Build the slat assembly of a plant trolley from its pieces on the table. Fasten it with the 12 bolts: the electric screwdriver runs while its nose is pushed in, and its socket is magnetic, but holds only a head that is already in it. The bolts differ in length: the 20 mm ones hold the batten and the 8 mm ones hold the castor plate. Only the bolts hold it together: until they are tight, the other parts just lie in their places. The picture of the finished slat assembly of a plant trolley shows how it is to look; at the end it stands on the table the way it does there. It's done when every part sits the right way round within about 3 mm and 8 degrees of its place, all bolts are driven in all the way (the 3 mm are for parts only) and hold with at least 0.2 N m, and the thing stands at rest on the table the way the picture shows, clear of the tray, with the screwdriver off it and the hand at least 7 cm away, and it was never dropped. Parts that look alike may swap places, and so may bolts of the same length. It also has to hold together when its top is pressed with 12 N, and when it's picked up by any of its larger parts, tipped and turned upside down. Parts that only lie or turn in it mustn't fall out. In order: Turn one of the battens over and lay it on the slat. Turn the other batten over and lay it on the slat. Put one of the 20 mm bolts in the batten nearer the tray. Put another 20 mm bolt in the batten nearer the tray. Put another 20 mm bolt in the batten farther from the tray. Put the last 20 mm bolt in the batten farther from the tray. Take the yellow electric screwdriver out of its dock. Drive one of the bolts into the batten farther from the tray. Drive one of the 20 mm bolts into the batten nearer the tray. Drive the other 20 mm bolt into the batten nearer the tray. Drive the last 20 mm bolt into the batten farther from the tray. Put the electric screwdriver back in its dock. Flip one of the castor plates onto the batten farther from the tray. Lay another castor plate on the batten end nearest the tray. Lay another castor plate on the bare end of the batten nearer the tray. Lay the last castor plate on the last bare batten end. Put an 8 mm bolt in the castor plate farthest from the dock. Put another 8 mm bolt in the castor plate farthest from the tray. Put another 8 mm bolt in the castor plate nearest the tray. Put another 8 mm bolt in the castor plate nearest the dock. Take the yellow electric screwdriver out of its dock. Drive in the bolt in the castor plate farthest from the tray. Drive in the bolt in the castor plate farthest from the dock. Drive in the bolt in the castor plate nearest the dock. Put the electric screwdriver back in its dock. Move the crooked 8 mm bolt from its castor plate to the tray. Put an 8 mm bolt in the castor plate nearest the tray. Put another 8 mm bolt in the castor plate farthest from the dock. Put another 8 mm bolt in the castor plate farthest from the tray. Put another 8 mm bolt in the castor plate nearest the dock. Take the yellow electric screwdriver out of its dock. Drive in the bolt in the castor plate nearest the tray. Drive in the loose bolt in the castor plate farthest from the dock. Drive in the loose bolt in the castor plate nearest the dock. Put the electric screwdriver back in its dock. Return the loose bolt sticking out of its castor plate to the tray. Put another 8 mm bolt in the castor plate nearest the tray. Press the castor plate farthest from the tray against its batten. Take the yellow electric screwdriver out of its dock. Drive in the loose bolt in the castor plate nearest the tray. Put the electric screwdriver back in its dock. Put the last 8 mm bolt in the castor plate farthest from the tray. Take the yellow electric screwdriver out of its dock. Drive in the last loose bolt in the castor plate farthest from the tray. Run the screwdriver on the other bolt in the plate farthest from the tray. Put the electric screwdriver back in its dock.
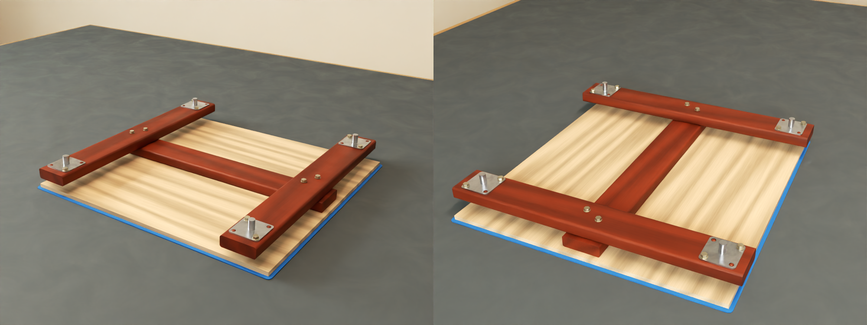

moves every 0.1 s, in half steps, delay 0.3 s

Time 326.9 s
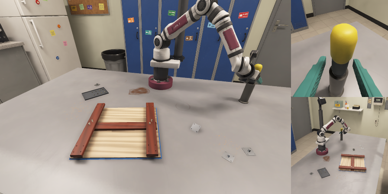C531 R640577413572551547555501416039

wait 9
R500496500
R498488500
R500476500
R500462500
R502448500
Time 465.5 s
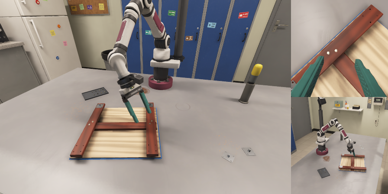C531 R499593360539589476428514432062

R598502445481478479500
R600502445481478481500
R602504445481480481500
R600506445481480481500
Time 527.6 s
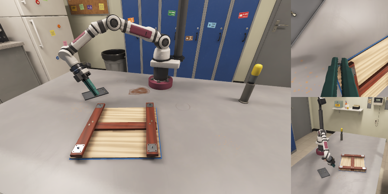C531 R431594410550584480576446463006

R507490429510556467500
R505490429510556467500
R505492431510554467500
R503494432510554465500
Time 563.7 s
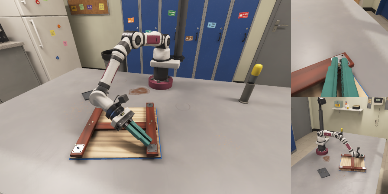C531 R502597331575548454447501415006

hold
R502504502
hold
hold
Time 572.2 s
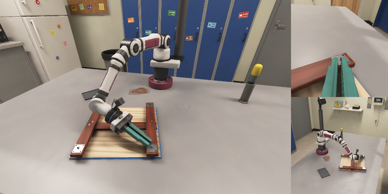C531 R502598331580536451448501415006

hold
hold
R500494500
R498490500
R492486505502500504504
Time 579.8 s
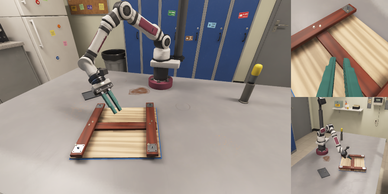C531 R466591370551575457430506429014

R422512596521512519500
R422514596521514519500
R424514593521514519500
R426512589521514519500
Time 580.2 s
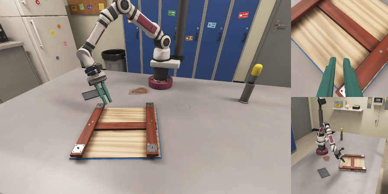C531 R449592392535587465422507438014

R426512587521514519500
R426512589521514517500
R432514583519512517500
R445518572517510515500
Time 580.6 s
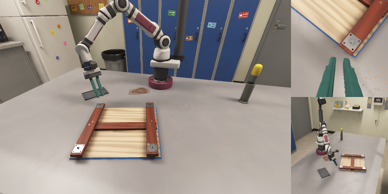C531 R435594409523594473416505446014

R460520555513508511500
R471520538509506509500
R482518523506504506500
R493516511
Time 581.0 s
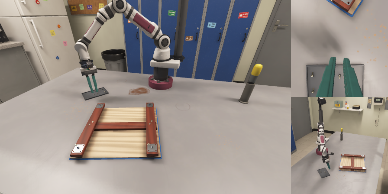C531 R421598428509598485411502455014

R498510504
R500506500
hold
hold
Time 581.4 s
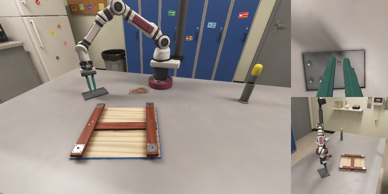C531 R418601432506599488410501457014

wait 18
R500500500500500500496
R500504502500496500500
R498508504500492500500
R498510502500490500500
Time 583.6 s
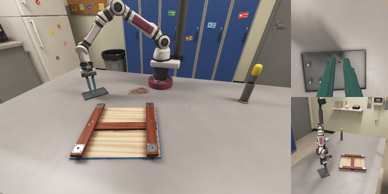C531 R418602432506599488410500457014

R498512502500490500500
R498512502500490502500
R498514502
R500512500500496500500
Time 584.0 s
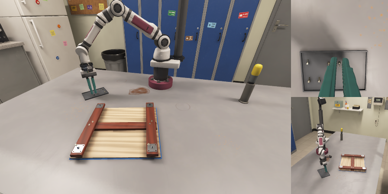C531 R418603433507599488412500453010

R500508500
R502506500
R502506502
R500504500
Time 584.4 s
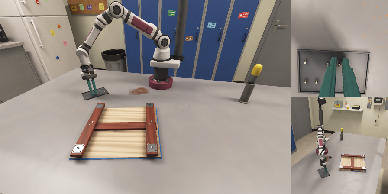C531 R418606433507599489414500448010

R500502500
R500502500
R500504500500500500490
hold
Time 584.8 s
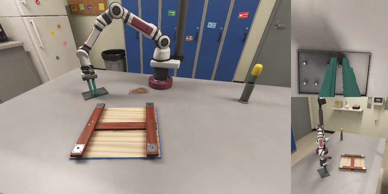C531 R418607433507599489414500448010

hold
hold
hold
hold
hold
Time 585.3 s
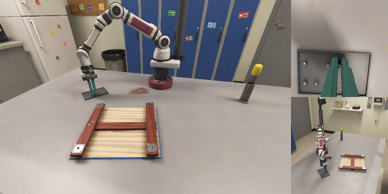C531 R418607433507599489414500448006

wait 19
R498500500
R498494500
R500486500498502498500
R502478496494502496500
R507474489487502493500
R517474483481504487500
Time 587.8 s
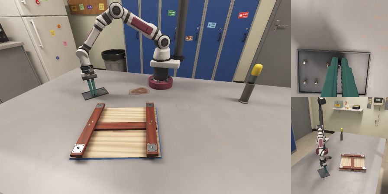C531 R418606433507599488414500449006

R524474472471506482500
R528476464460506479500
R531478456452508475500
R531476454446510474500
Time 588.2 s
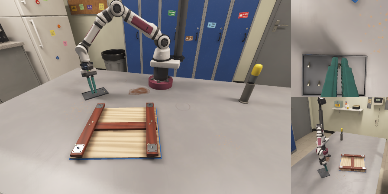C531 R421600429515596474413500451006

R527476452444510474500
R525476452444510476500
R523480452444510476500
R521482456446510476500
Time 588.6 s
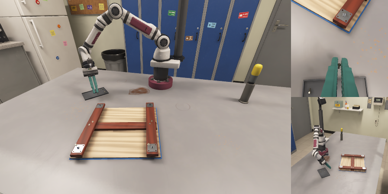C531 R426596421526580445410499456006

R515488463450510477500
R510496471461510483500
R509506479471508488500
R507512487481506491500
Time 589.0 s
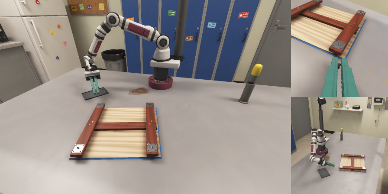C531 R431592411532548418407499463006

R506514494490504495500
R502514496
R500510498
hold
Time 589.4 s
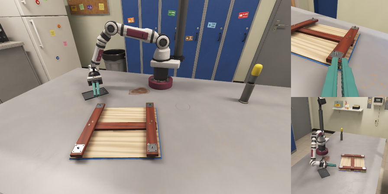C531 R433593407530528409405501469006

hold
hold
hold
hold
hold
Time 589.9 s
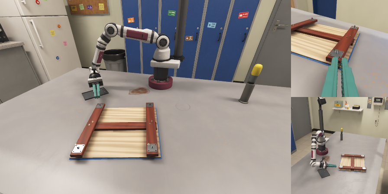C531 R433595407530528409405501469006

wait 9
R502500498
R502502494
R503502490
R507502481
R508500475
R508498475
R508498475
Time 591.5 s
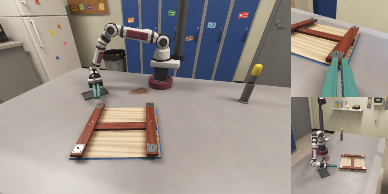C531 R433595404530528409405501469006

R506498474
R506500476
R507502481
R505504488
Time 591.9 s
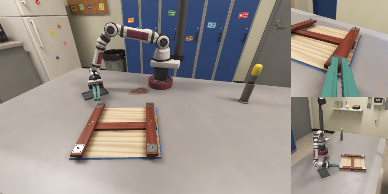C531 R435595400530528409405501469006

R504504494
R502504498
R500504498
hold
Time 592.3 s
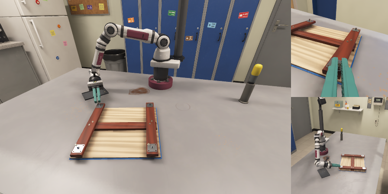C531 R436596396530528409405501469006

R500504500
hold
R500504500
hold
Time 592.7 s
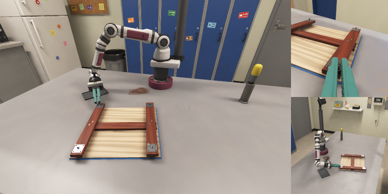C531 R436596396530528409405501469006

R500502500
hold
hold
hold
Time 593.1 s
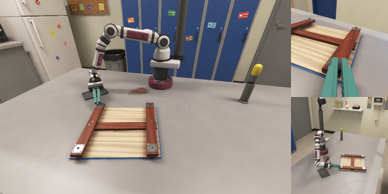C531 R436597396530528409405501469006

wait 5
R500502500
R500504500
R500504502
R500504502
hold
hold
R500504500
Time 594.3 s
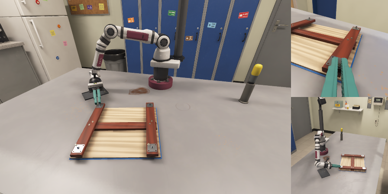C531 R436597396530527409405501469006

R500504498
hold
hold
R502504500
hold
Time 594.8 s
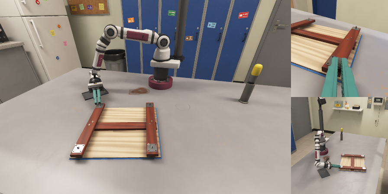C531 R436598396530527409405501469006

hold
R502504498
R500504496
hold
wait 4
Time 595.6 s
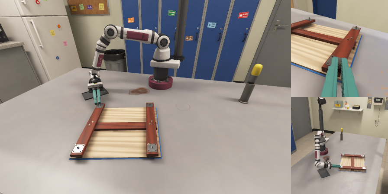C531 R436598396531527409405501469006

R502504498498500500500
R502504498494500498500
R500502500490500497500
R500502500488500495500
R500500502488500497500
R500500500490500497500
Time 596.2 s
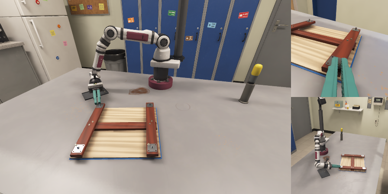C531 R436598396531522408405501468006

R500502500492500497500
hold
hold
hold
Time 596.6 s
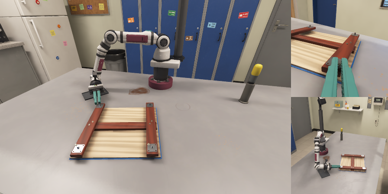C531 R436597396532514406405501468006

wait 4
R500502500500500500515
R500502500500500500506
hold
hold
R500498500
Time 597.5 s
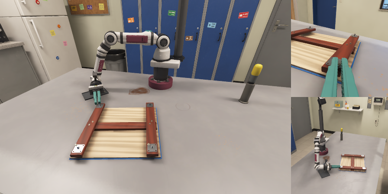C531 R436597396531513406405501468006

R500494500
R500490506502500502500
R497488516506500502500
R490486527510500503500
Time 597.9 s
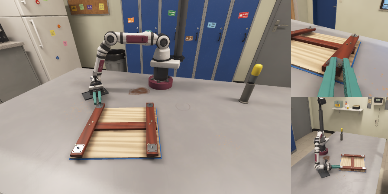C531 R436597396531513406405501468012

R485486539514500505505
R485490541516500505500
R488494531512498503500
R491496519506498502500
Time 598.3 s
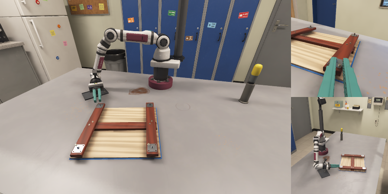C531 R435595400531519407405500469012

R497498508502500502497
R498500504502500502500
R500500502
hold
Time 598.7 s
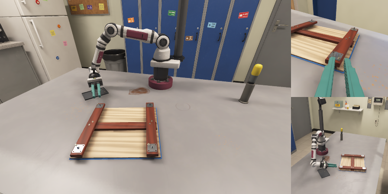C531 R432594406530527409405501469017

hold
hold
hold
hold
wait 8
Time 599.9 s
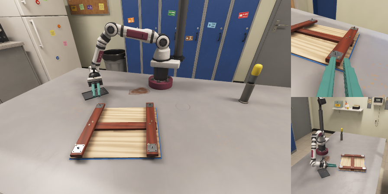C531 R432594407530527409405501469014

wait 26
R498500506506498502500
R495500514514496505500
R494502524525494510500
R490506537533492516500
R485508549544490521500
R482508559554488524504
R477510568560488526500
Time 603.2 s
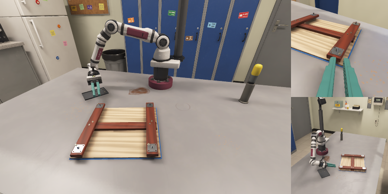C531 R431594411531541414406500466014

R471510576562488528500
R469512580562488528497
R467512578560490528500
R466512566552490525500
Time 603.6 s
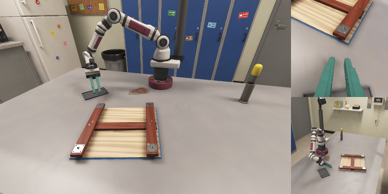C531 R428596422528571435409498459018

R470512552544492521500
R474516536531494518500
R484518523521496513500
R493514511513496507500
